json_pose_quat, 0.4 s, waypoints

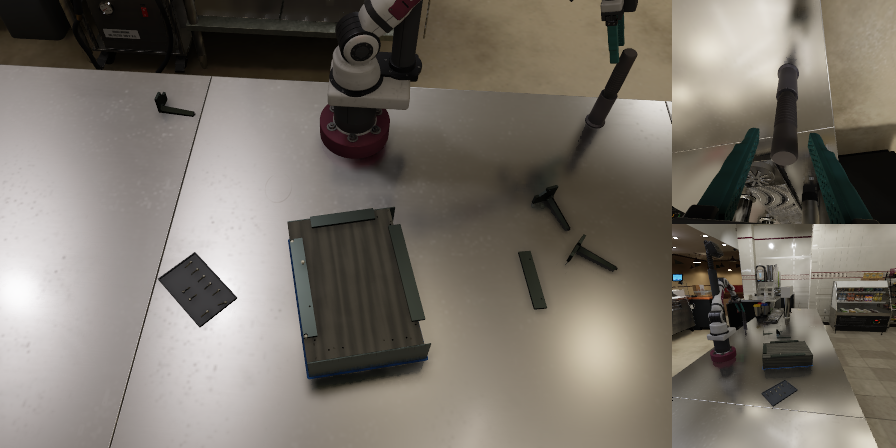R -92 570 220, 15 37 -92, -93 36 -1, 52. Camera 981 36 1108, -54 -5 -84, -8 100 0
{"arm": {"position": [-0.092, 0.570, 0.220], "rotation": [0.171, -0.556, 0.805, 0.114], "gripper": 0.052}}

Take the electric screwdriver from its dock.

{"arm": {"position": [-0.094, 0.577, 0.204], "rotation": [0.168, -0.558, 0.803, 0.121]}}
